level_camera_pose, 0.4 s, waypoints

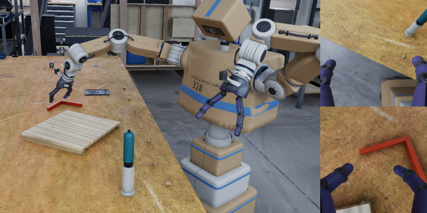R -491 605 1657, -43 85 32, 59 0 80, 69, tips 0 -43 146, 0 43 147. L 191 395 933, -41 85 -34, -65 0 76, 126, tips 0 75 146, 0 -74 147. Base. Camera 1440, 2 35 94, 100 -5 0
R377651664457585532559500580069t500500500i500500500 L548599483459585466435500576126t500500500i500500500 B500500500

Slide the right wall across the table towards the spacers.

B498491601
